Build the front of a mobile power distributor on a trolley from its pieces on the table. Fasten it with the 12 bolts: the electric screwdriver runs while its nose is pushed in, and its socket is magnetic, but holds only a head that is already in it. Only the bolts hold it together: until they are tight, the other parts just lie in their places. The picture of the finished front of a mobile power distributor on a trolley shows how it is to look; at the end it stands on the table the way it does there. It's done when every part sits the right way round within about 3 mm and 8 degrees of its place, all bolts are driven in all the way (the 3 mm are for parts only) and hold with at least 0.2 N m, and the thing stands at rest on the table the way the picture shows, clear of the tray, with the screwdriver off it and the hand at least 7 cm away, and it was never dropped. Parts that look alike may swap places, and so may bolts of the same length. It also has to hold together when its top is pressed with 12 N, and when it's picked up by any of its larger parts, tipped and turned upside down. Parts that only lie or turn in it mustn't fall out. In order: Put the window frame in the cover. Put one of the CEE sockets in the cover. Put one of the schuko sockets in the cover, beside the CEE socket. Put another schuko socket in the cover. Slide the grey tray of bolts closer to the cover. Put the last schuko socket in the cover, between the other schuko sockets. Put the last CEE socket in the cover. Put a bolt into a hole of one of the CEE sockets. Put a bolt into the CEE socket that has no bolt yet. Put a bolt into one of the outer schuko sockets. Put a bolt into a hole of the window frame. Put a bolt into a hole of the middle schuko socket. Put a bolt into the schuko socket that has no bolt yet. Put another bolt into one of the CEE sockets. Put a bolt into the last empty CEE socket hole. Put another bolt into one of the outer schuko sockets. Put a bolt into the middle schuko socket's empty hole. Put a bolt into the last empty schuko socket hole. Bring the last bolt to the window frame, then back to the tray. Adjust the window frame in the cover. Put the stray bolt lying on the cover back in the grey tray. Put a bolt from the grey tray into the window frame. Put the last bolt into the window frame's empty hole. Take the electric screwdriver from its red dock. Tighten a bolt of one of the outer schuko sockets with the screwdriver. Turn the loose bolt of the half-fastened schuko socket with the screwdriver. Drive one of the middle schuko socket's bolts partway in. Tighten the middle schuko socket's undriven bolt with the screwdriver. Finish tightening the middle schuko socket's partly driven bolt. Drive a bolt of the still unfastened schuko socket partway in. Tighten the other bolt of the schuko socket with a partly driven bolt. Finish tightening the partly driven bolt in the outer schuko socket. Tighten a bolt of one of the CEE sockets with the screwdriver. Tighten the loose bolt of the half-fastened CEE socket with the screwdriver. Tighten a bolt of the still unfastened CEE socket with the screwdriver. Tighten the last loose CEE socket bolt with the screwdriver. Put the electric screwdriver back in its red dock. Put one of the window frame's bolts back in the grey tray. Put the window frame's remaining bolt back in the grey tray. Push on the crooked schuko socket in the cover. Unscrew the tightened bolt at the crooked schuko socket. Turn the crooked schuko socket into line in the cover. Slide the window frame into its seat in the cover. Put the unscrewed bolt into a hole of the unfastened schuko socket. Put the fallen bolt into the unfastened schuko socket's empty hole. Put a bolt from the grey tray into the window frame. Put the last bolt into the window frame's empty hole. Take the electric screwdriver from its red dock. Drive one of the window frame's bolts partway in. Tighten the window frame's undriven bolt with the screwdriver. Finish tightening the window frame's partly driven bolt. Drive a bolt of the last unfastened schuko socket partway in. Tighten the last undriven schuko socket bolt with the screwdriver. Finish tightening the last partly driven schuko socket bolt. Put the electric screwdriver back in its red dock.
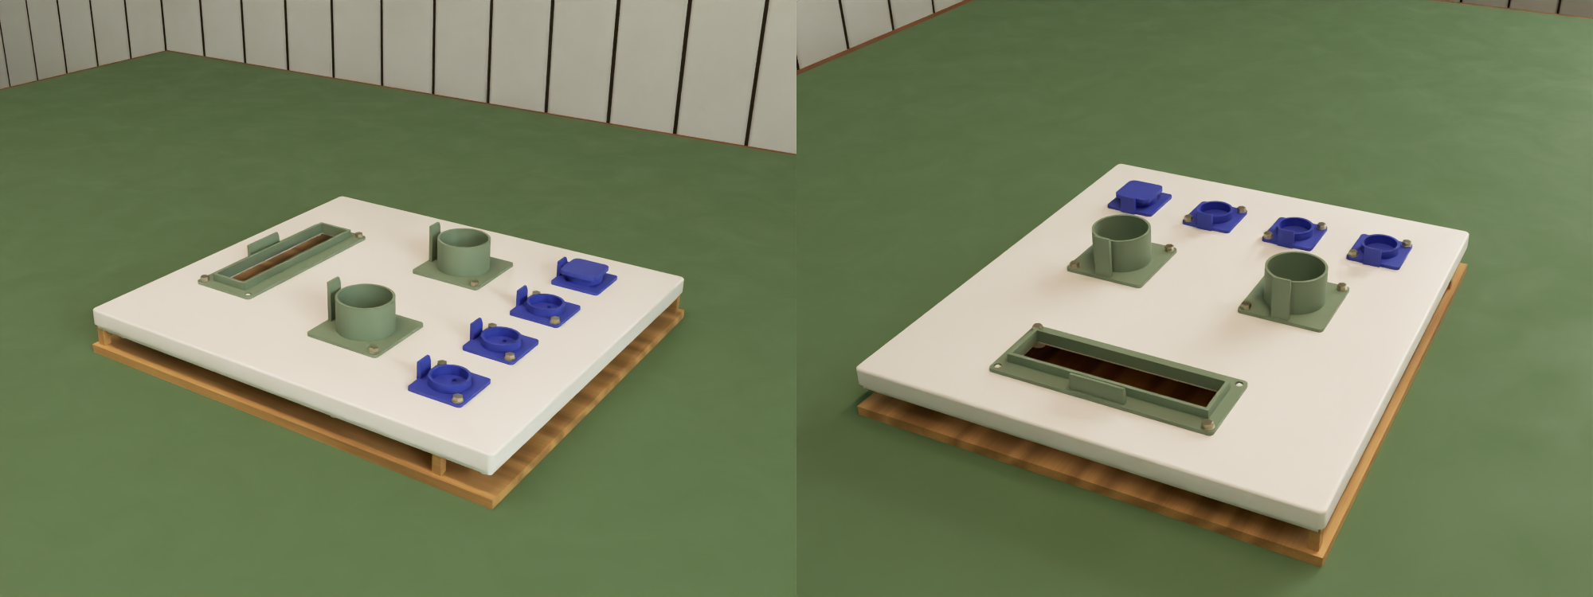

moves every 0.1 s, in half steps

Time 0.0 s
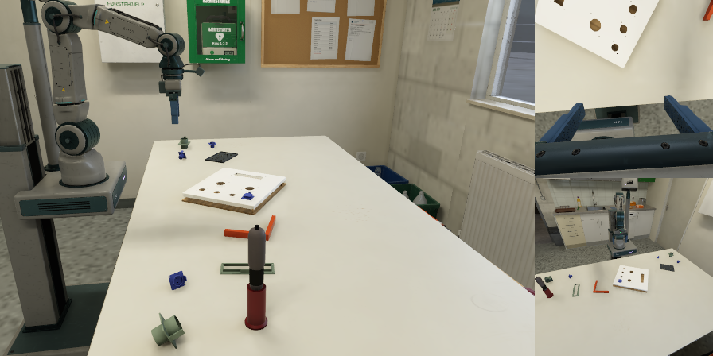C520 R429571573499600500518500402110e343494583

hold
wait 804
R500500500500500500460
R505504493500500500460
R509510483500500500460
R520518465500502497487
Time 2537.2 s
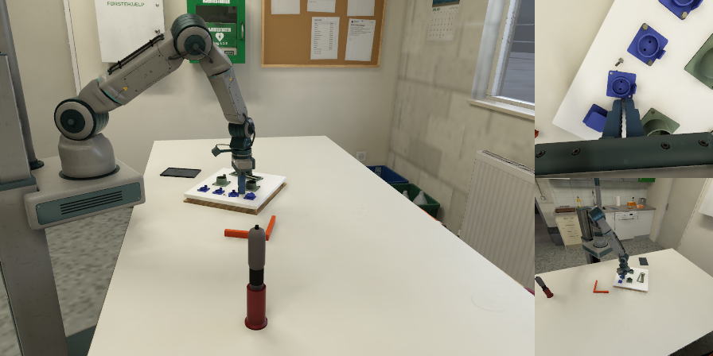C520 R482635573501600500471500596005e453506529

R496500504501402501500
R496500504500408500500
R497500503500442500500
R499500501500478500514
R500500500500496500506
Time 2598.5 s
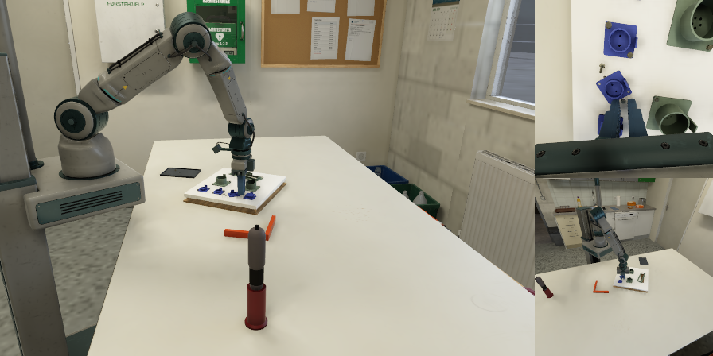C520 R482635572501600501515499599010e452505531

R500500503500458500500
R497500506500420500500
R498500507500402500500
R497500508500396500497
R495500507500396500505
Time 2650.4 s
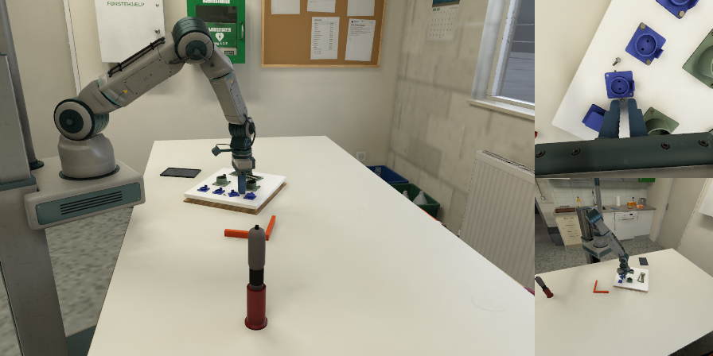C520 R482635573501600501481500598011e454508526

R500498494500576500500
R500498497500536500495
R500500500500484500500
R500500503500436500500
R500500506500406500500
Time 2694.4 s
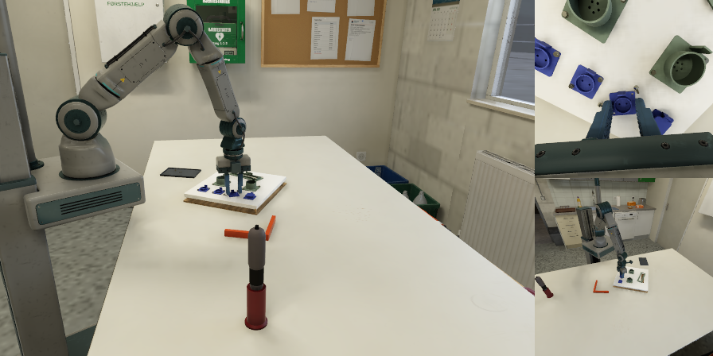C520 R475635571501600499596500528031e445498542

R500502500
hold
hold
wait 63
R500500500501500501469
hold
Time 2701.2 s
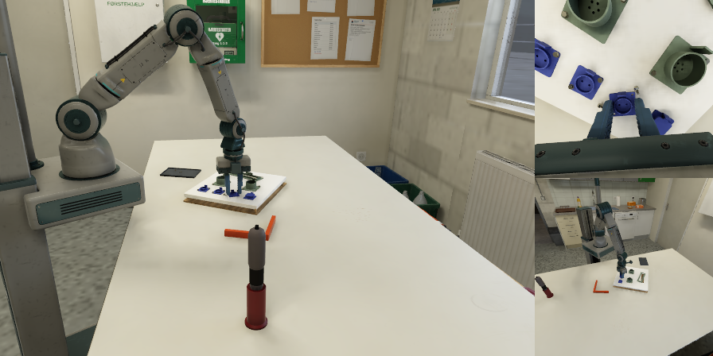C520 R475635571500600500596500528024e445499542

R500500500500500500500
hold
hold
hold
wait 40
R500500500500502500500
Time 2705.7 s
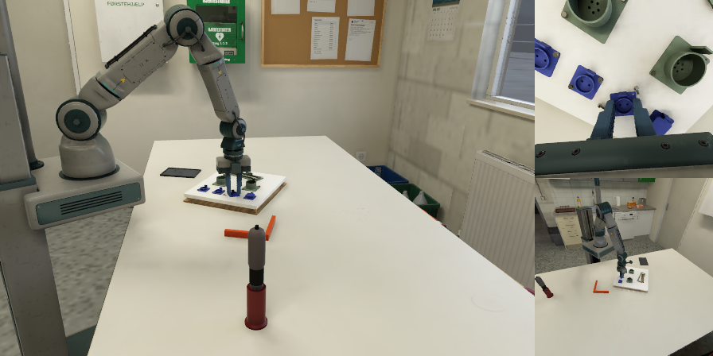C520 R475635571501600499596500528024e445499542

R499500499500514500500
R499500499500526500500
R499500499500534500500
R501500499500536500500
R500500500500536500500
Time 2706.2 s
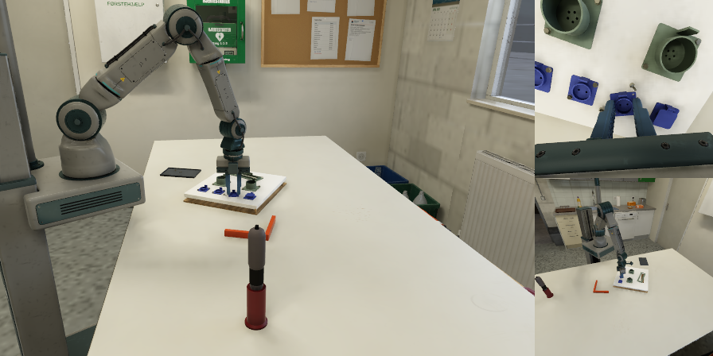C520 R475635571500600499600500503024e444498544

R500500500500536500500
R500500500500536500500
R500500500500536500500
R500500500500536500500
R500500500500534500500
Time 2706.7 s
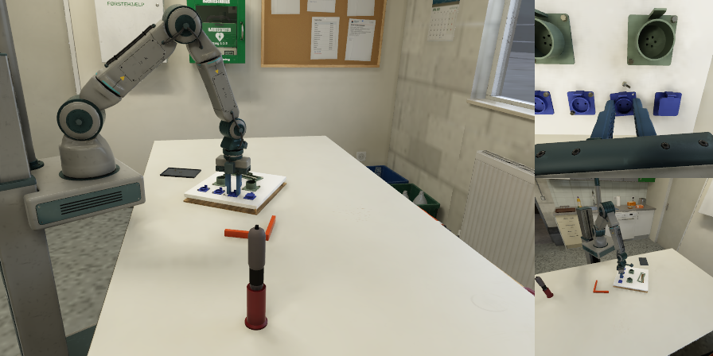C520 R476635571500600499596500474024e443498547

R501500501500522500500
hold
R500500500
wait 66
R503500500
hold
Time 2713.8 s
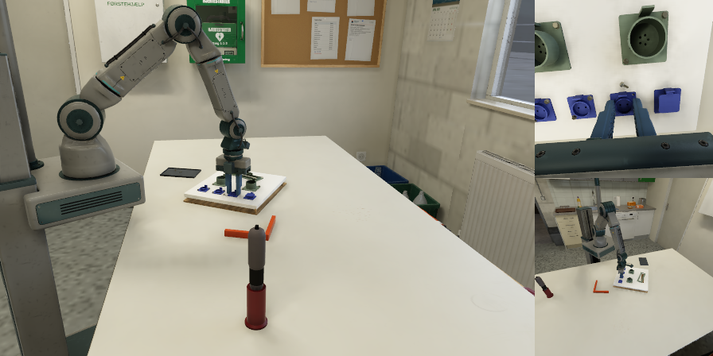C520 R476635571500600499594500465024e442498548

hold
hold
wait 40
R500500500500502500514
R500500500500502500509
R500500500500500500500
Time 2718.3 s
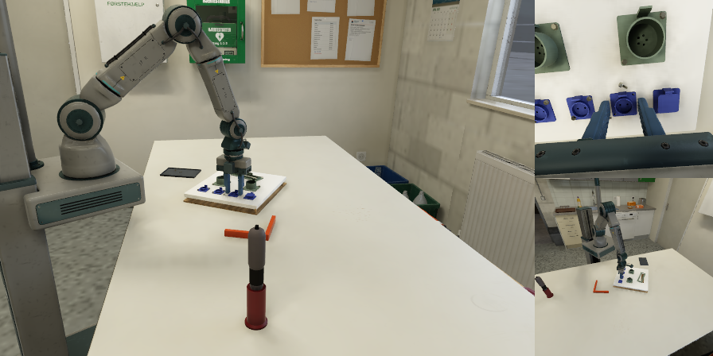C520 R476635571500600499593500464036e443498548

hold
hold
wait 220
R500498500
R500496500
R499490501
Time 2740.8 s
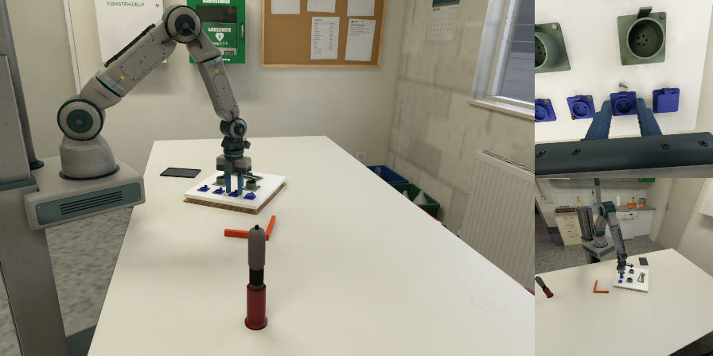C520 R476635571500600499593500464033e442498548

R500482503500498500500
R502474511500490500500
R505470526499478501500
R508468547499464501524
R510472567501448501500
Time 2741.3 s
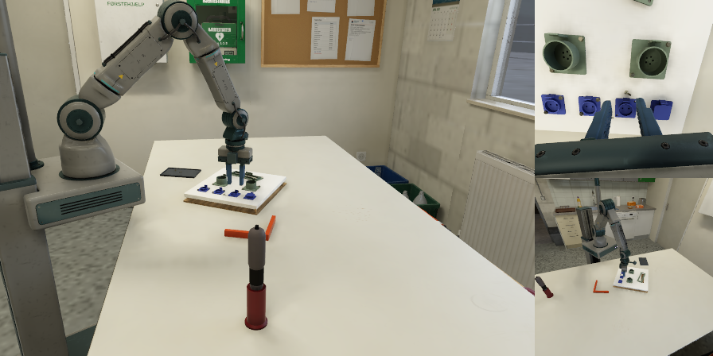C520 R477627578500600499599500483047e440495548

R512476581501434501500
R516482588500426503500
R517482596500424503500
R517482596500424503500
R516484594499426501500
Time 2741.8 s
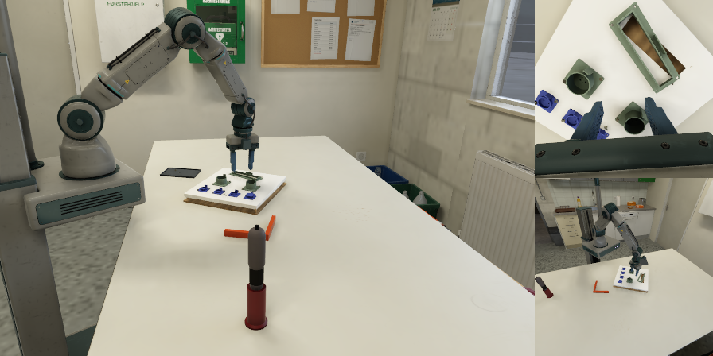C520 R480623599498600498591503541057e444501552

R515490593499428501500
R514496583500436500500
R510502564500450500500
R507508543500468500500e515532516
R502512523500482500500
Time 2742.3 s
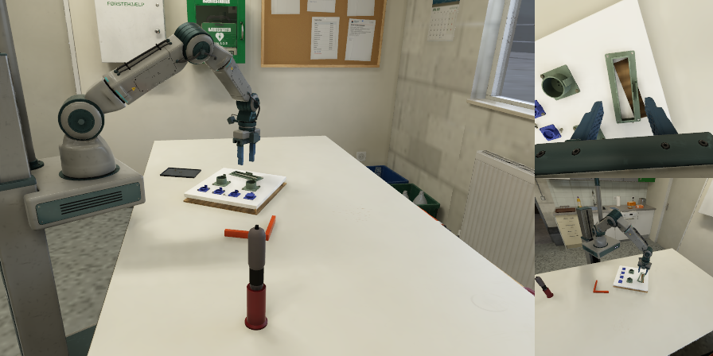C520 R483623619498600496558504581057e448511559

R501512507
hold
hold
hold
hold
R500500500
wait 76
R500502500500500500496
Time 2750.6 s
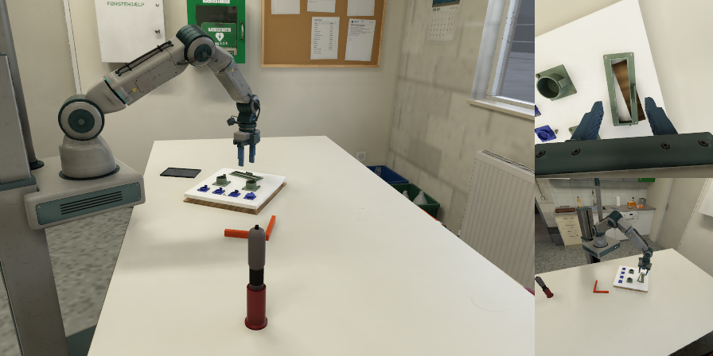C520 R483624619499600496557504582057e449512560

R500508500
R501516501
R503528500
R501534499
R501536499
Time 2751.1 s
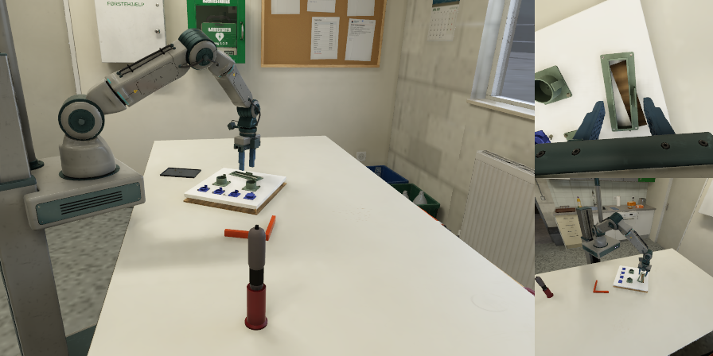C520 R484628619499600496557504582053e451516561

R501532499
R501524499
R499516499
R499508499
R500504500
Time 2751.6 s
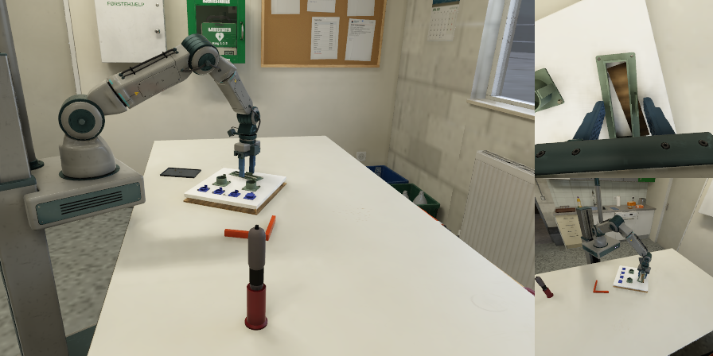C520 R484635619499600496557504582053e452519562

hold
hold
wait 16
R500500500499498501460
R500500500500498500460
R500500500500500500460
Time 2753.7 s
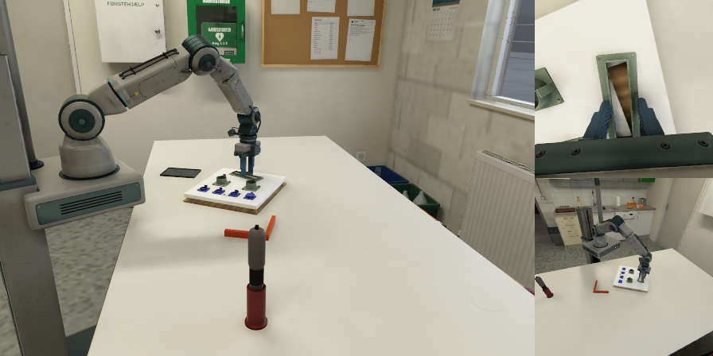C520 R484635619498600496556504583036e452519563

hold
hold
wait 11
R500498500
R500494500
R501490501500496500500
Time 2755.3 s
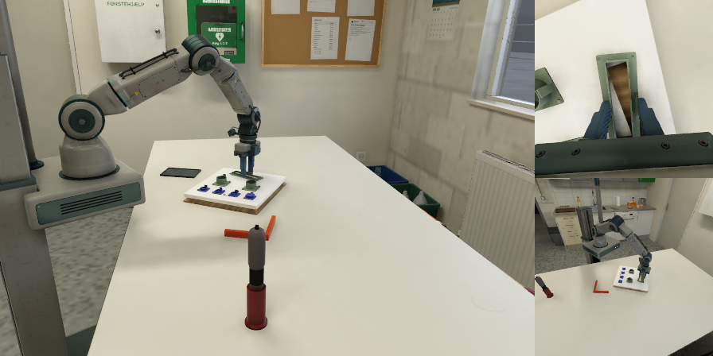C520 R484634619498600496557504582036e452519563

R504488504501488499500
R507490507504478499500
R509494510506470497500
R509498510506472497500
R507500507503480497500
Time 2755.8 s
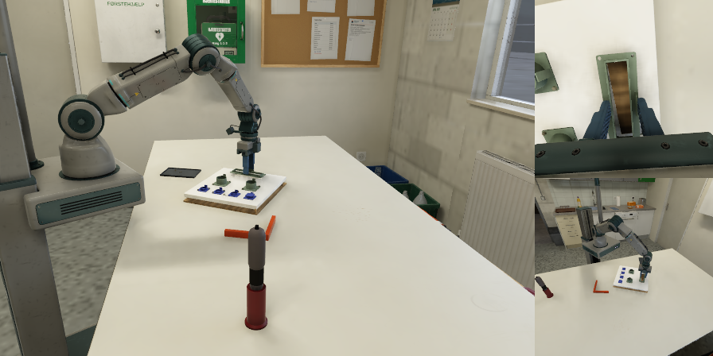C520 R485632621500600499540501592036e453519561

R503502503501490499500
R501500501
hold
hold
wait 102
R500502500
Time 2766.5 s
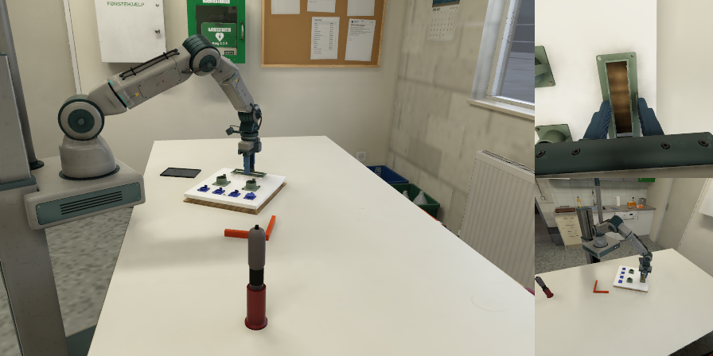C520 R486633621501600500536500593036e453519561

R501506499497498500500
R501508499
R500508500
R499508499
R499506499
